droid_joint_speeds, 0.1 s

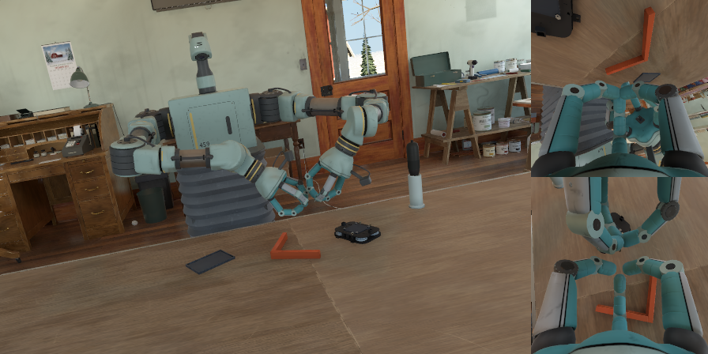R joints 85 8 -97 95 -123 42 -49, 490 207 873, 18 72 -67, 75 -54 -37, 11, tips 0 -14 132, 12 7 133, -11 7 132. L joints 81 54 -81 87 -90 96 -11, 498 237 889, -15 -57 -81, 98 -21 -3, 0, tips 0 8 133, 7 -4 133, -7 -4 133. Torso joints 289. Base. Camera 1581 8 1247, -97 9 -24, 13 98 -15

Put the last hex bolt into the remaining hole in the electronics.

[0.00, 0.00, 0.00, 0.00, 0.00, 0.00, 0.00, 0.92, 0.000, 0.002, 0.010, 0.000, 0.000, 0.000, 0.000, 0.000, 0.000, 0.02, -0.02, -0.02, -0.05, 0.01, 0.09, -1.27, 1.00, 0.000, 0.000, 0.000, 0.000, 0.000, 0.000, 0.000, 0.000, 0.000, 0.000, 0.000, 0.000, 0.00]
